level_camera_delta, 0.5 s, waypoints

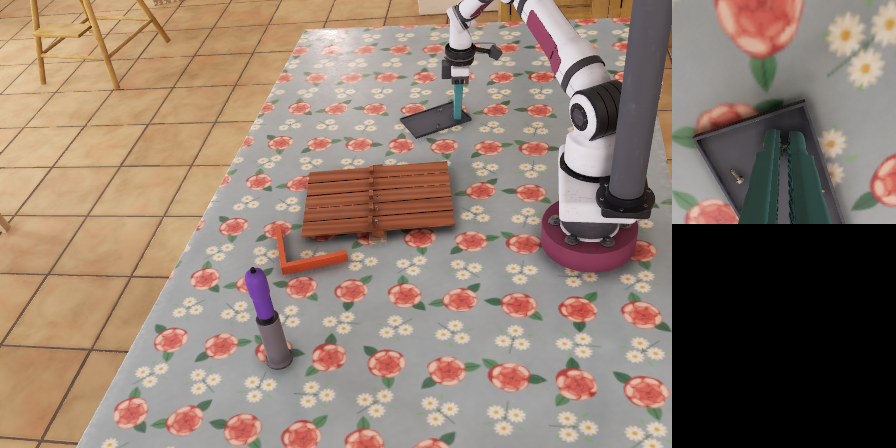R 161 941 1500, -7 100 0, -8 0 -100, 6. Camera 959, -9 64 77, 99 14 0

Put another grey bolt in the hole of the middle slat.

R468457442467552524494
